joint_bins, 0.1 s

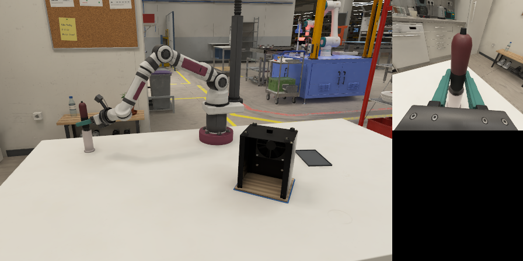R joints 72 58 89 -129 65 -50, 9 -615 132, -54 -78 -31, -82 57 1, 31. Camera 1206 -345 497, -92 19 -34, 20 98 -1

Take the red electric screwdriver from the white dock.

128 127 128 128 128 128 0
